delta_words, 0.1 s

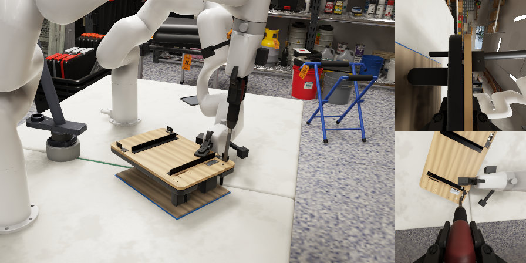R 117 320 977, -8 100 -2, 38 5 92, 34. L 42 528 1016, -39 2 -92, -2 -100 -1, 24. Camera 610, 2 40 91, 100 -5 0

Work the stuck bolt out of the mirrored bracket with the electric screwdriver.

R down 1 tipnear 1 close 33 L left 4 down 6 near 3 tipaway 2 close 24
